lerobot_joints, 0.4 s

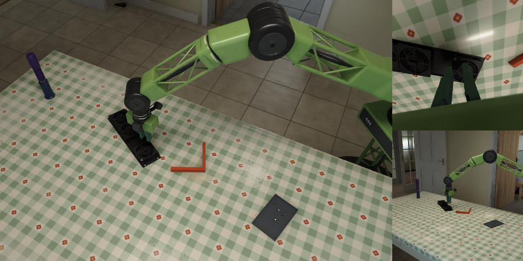R joints 13 60 66 0 53 -60, 1057 -222 56, 1 0 -100, -73 68 0, 20. Torso joints 605. Base. Camera 1068 584 1084, -16 -60 -78, -97 25 0
{"j1.pos": 12.6, "j2.pos": 59.8, "j3.pos": 66.3, "j4.pos": 0.0, "j5.pos": 53.3, "j6.pos": -60.0, "grip.pos": 19, "t1.pos": 605.0, "forward.pos": 0.0, "left.pos": 0.0, "turn_left.pos": 0.0}

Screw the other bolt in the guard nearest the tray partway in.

{"j1.pos": 13.2, "j2.pos": 60.2, "j3.pos": 66.4, "j4.pos": 0.1, "j5.pos": 53.2, "j6.pos": -89.3, "grip.pos": 19, "t1.pos": 605.0, "forward.pos": 0.0, "left.pos": 0.0, "turn_left.pos": 0.0}
